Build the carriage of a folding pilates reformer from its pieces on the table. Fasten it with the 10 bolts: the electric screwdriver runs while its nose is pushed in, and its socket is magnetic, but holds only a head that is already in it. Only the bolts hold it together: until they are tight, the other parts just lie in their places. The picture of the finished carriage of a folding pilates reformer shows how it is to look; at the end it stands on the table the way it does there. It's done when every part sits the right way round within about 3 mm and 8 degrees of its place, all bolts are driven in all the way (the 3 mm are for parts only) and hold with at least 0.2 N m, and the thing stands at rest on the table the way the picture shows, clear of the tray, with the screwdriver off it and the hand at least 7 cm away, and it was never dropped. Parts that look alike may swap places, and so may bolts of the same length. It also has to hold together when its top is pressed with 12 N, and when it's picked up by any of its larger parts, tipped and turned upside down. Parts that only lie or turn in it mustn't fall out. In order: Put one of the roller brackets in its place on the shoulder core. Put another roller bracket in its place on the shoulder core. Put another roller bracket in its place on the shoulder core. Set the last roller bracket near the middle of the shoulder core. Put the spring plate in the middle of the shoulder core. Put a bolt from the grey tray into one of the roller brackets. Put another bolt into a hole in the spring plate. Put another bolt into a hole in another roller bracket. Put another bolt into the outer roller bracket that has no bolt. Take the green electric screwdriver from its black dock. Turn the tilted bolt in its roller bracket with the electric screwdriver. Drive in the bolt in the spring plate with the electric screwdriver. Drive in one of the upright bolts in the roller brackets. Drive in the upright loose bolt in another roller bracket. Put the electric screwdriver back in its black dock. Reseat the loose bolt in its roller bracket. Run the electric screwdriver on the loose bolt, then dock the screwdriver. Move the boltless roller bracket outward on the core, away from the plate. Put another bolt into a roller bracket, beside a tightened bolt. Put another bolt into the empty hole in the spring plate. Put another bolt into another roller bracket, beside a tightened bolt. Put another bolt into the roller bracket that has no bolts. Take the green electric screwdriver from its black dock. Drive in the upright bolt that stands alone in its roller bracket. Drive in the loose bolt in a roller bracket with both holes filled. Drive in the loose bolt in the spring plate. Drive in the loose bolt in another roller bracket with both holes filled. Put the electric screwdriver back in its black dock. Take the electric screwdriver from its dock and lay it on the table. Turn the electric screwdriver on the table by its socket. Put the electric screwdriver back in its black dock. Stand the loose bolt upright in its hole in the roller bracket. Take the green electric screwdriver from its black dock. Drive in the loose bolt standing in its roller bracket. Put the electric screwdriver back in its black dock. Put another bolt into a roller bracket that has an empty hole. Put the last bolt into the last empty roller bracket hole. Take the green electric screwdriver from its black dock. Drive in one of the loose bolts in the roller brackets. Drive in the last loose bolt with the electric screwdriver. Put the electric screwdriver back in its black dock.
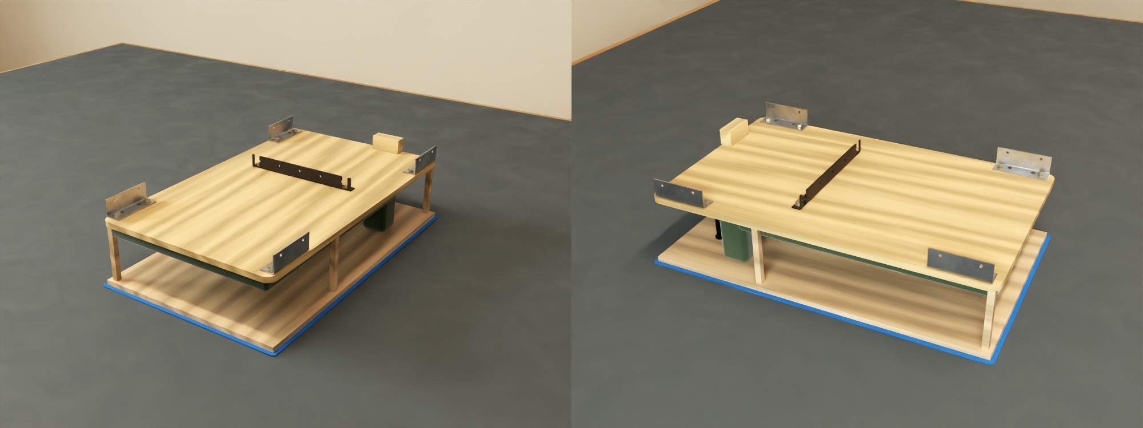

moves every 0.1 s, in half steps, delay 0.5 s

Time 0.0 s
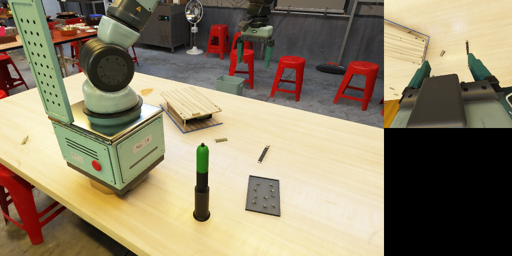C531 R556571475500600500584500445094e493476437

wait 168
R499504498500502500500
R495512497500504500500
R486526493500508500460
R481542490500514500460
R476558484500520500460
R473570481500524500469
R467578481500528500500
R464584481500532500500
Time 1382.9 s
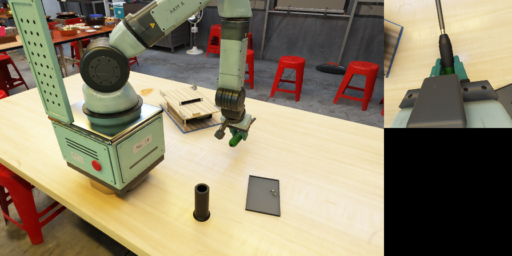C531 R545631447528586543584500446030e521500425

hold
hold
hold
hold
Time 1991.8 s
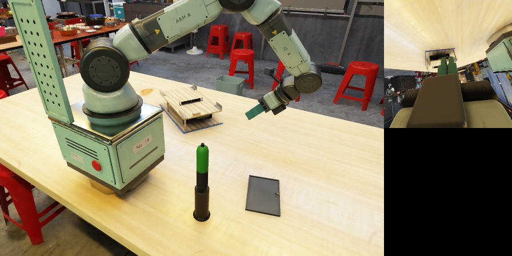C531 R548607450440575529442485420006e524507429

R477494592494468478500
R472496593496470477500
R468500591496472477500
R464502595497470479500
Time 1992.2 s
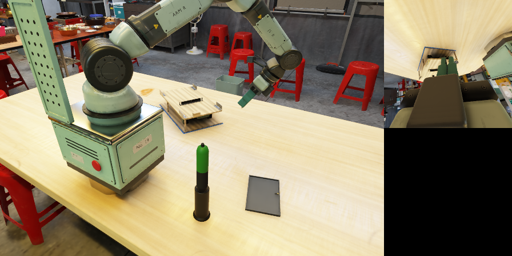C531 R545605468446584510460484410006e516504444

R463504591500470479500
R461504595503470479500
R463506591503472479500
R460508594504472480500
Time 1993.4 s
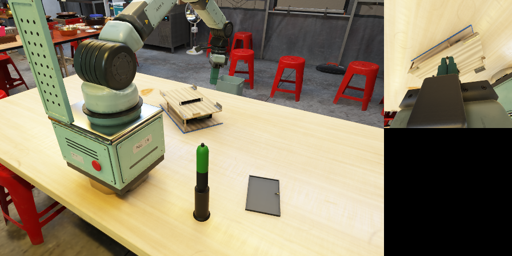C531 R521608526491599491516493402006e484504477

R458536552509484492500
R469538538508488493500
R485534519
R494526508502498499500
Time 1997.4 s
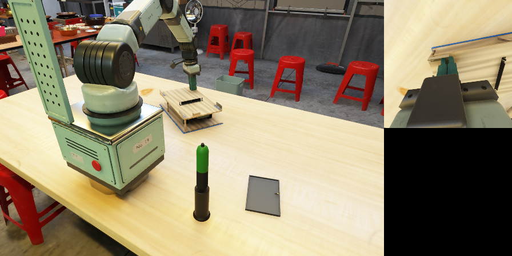C531 R501626551508600504542500409006e470517490

hold
hold
hold
hold
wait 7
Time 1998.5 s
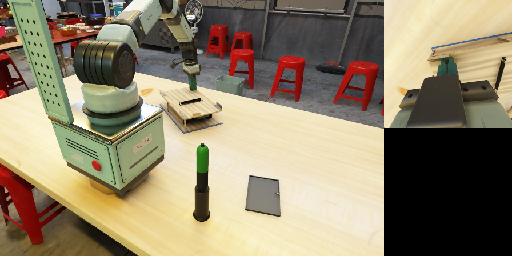C531 R501626551508600504542500409006e469518490

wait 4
R499506498
R500506497
R502506496
R500506497
hold
hold
R500506494
hold
hold
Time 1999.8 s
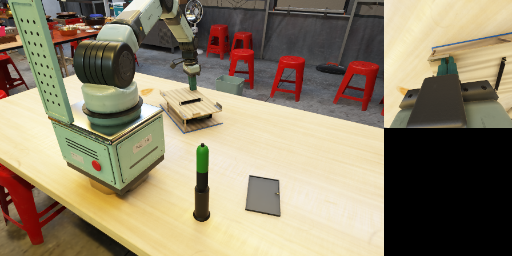C531 R501626551508600504542500409006e470517490

hold
R500506497
hold
hold
hold
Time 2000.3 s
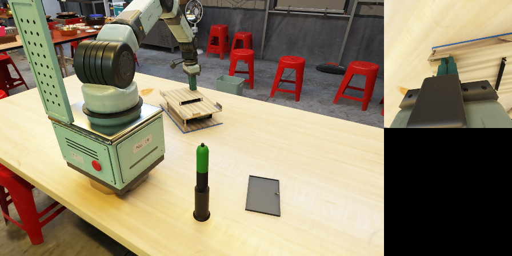C531 R501626551508600504542501409006e470517490

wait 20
R500506497500500500514
R500504497500500500506
hold
R499502498
R498500501500500500504
hold
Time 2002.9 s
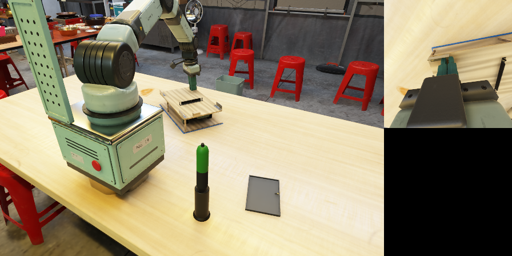C531 R501626551508600504542500409006e470517490

R499496498498500501522
R499488498
R499480498
R497478497
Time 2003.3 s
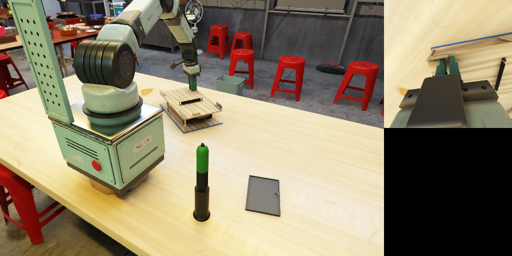C531 R501626551508600504542500409012e470517490

R497478497
R500484500
R500494500
hold
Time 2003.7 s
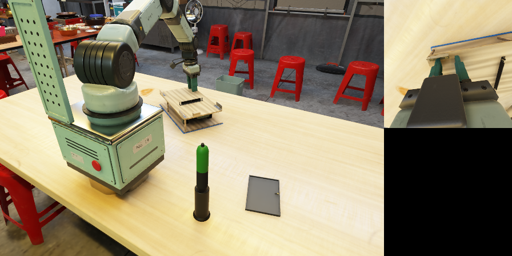C531 R501625551507600503542500409034e470516490

hold
hold
hold
hold
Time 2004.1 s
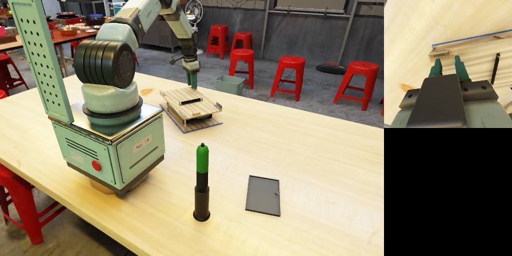C531 R501621550507600503542500409034e469514489

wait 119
R500496500
R502490499500500500488
R505484488
R508482472500502500500
R512480453500506500500
R516480436500508500500
R524480418501510502500
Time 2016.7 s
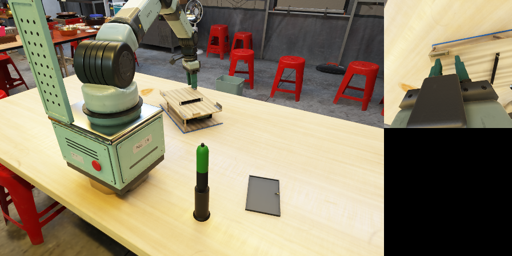C531 R501620550507600503542500409034e469513489

R527486410500510503500
R532490403500512503500
R535490397498512501500
R535492397498512501500
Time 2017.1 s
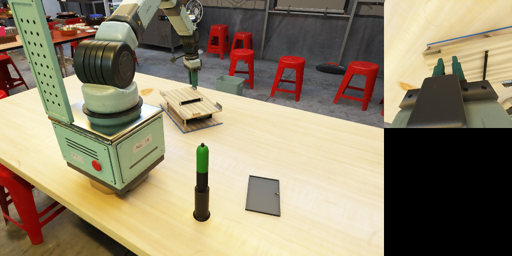C531 R503616541508600503539500408022e470505484

R532492397500512503500
R528494398500512503500
R528492396498512501500
R529494393498512501500
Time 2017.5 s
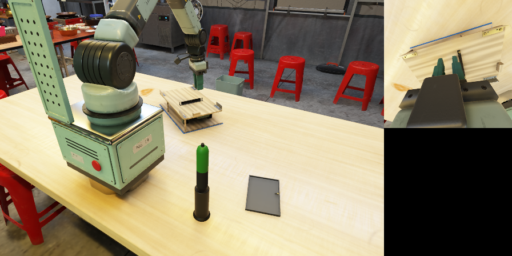C531 R510614521506600503531501405022e475494475

R530494397500512503500
R532494397500512503500
R532496400498512501500
R532500400498512501500
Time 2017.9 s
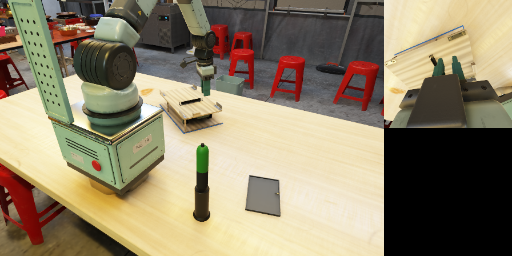C531 R517612499505600503523501403022e481486465

R534500399498512501500
R531500396498512501500
R530500391498512501500
R529500393501512502500
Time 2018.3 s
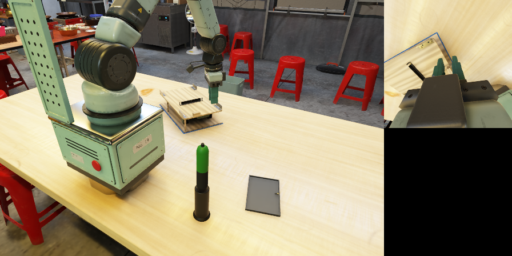C531 R523611478504600502514502401022e488481453

R528500396500512503500
R531504399498512501500
R534508402498512501500
R536518405498512501500
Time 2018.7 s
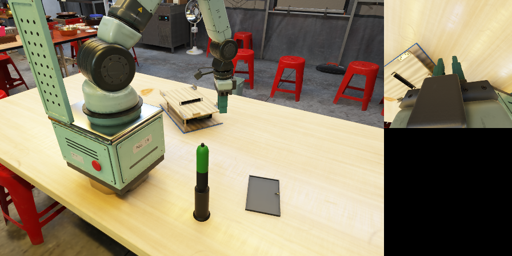C531 R530611457503600502506501400022e495479441

R539526408498512501500
R543534407498512501500
R544540408500512500500
R544540411500512500500
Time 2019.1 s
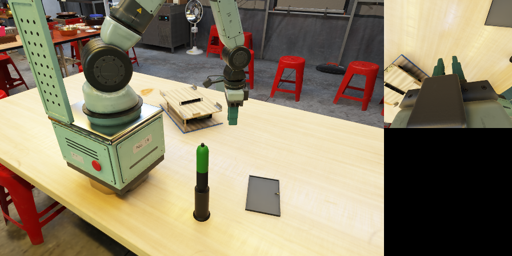C531 R537612435502600501497501400022e502479427

R544536414498512501500
R545538415498512501500
R544542417498510501500
R542544423500510500500
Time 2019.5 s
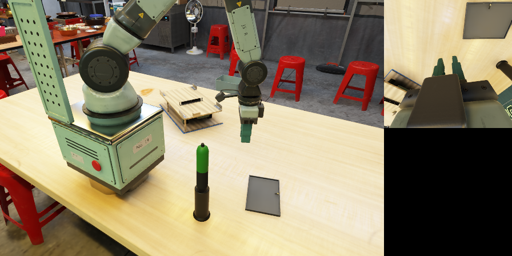C531 R545618416501600501489501401022e511485415

R537542436500510500500
R526538451
R517536464500504500500
R508528479
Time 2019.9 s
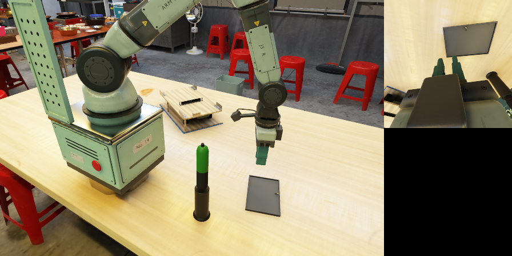C531 R555627398500600500480500402022e519495404

R503516492
R502506499
hold
hold
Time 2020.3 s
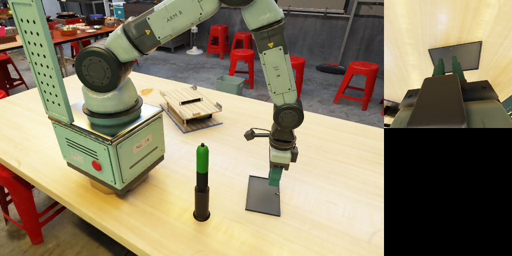C531 R561635387500600501475501403022e524504396

R500500500
hold
hold
hold
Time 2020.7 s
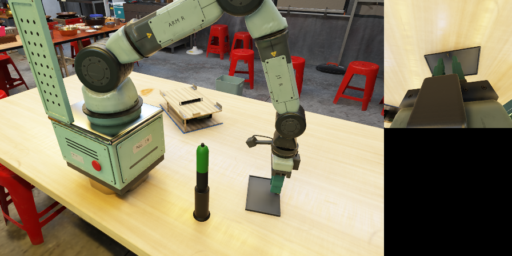C531 R561637386500600501475501403022e525506395

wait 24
R500500500498500501489
R500502500
R498506501500500500500
R497510500
R497514500
R497514500
R499514498
R499514498
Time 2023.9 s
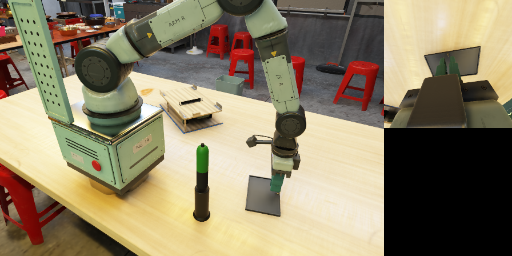C531 R561638386499600500475500403011e526506396

R502512499
R500510500
hold
R500502500
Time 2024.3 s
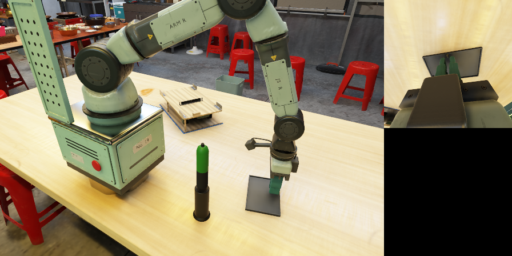C531 R561640386500600500475500403011e527508395

R502500499500500500489
hold
R500500500
hold
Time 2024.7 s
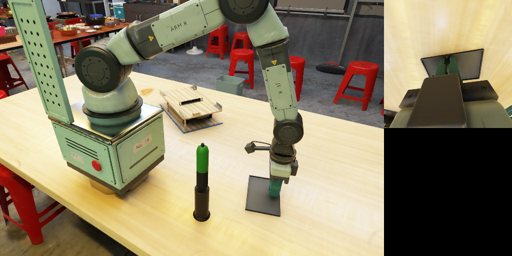C531 R560643386499600500475500403011e527510395

hold
hold
hold
hold
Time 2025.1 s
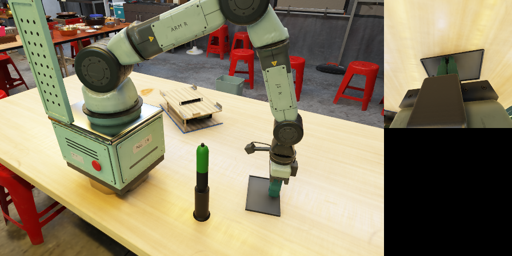C531 R561643386499600500475500403006e527510395

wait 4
R500496500
R500492500
R499490498500506500500
R497488500500514500500
R497492503500524500500
R498496504500532500500
R498498504500536500500
